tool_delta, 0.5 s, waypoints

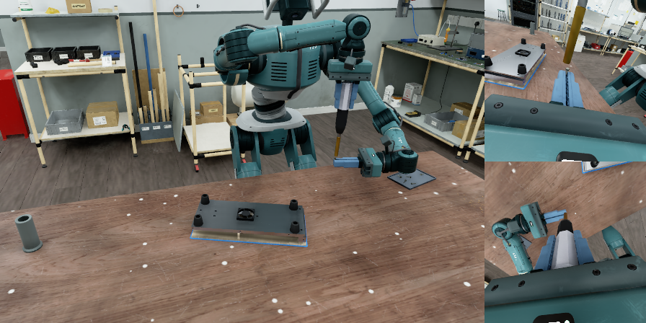R 294 329 984, 0 100 0, -100 0 6, 29. L 303 522 990, -100 6 6, 6 0 100, 2. Base. Camera 656, 0 47 89, 100 -1 0

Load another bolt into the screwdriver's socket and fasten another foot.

R497501504500500500471 L500500500500500500502
